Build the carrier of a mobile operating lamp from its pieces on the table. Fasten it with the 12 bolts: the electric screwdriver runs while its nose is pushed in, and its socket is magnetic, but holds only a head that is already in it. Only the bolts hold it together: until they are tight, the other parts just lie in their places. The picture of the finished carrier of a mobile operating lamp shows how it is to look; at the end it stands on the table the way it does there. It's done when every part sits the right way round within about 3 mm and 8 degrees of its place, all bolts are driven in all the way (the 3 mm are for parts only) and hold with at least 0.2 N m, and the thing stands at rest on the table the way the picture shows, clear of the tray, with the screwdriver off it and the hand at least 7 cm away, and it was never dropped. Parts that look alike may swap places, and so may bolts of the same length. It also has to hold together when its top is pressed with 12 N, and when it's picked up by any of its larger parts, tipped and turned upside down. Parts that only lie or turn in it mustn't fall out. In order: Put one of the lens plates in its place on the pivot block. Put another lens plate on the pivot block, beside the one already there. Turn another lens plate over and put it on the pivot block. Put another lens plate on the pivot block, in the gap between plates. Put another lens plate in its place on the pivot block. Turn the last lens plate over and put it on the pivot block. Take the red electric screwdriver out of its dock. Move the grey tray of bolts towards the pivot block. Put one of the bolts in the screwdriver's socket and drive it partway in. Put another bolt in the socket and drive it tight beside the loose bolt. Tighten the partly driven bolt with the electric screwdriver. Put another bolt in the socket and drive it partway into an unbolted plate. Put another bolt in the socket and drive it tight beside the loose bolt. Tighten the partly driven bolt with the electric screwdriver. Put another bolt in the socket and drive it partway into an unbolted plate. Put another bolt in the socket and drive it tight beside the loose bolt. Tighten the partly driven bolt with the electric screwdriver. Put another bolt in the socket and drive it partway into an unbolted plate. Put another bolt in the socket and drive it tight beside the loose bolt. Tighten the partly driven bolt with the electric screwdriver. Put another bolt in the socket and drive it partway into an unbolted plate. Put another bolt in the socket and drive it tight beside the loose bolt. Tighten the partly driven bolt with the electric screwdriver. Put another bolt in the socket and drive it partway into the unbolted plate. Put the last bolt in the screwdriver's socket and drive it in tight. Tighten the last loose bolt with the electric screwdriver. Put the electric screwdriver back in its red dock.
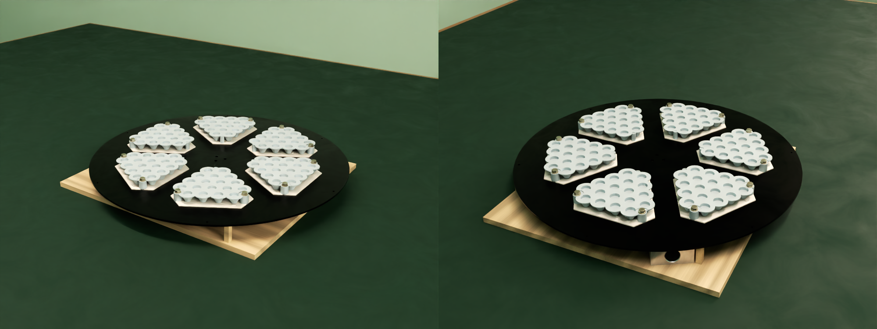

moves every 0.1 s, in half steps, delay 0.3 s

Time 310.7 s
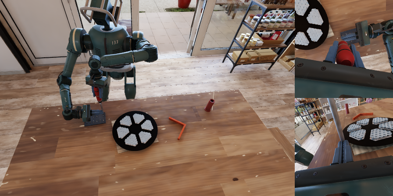C549 R432722410597514521521501402001e351708468 L431682408494597475402500520029e507625442

L505504503500436500500
L505504503500436500500
L505504503502436500500
L505504503502436500500
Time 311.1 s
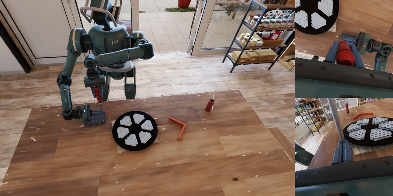C549 R432722410597514521521501402001e351708468 L431682408507597475404499472029e501622443

L503502504500448500500
L502502502500474500500
hold
hold
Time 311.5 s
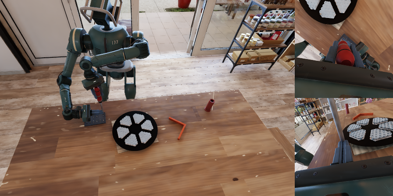C549 R432722410597514521521501402001e351708468 L433682408516597480424499435029e495621443

hold
hold
hold
hold
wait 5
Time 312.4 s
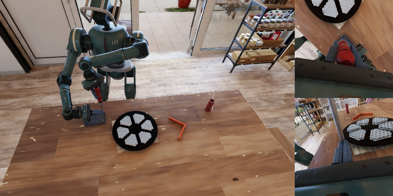C549 R432722410597514521521501402000e351708468 L433682408518597482432499427029e494621443

hold
R500498500500500498514
R500498500500500498508
hold
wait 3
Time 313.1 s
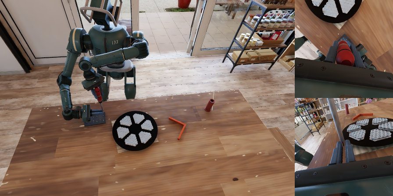C549 R432722410597513521521500402006e351708468 L433682408518597482432499427029e494621443

hold
hold
L500498500
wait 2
R496500501 L500494500
R492502500500500500503 L500486500
R489504498493498506500 L504480499500502500500
R487504497486498509500 L510478498500506500500
R489506496474494514500 L527486494500514500500
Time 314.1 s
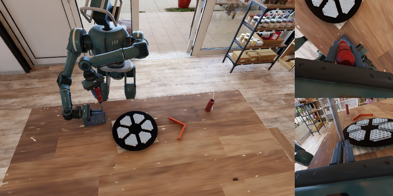C549 R432722410597513521521500402006e351708468 L433682408518597482432500427029e493620443

R491512496463490520500 L543498489500524500500
R493514495454488526500 L556512482502534500500e562506505
R497516496447484529500 L563524479502540500500
R497516496447478531500 L569528477500544500500
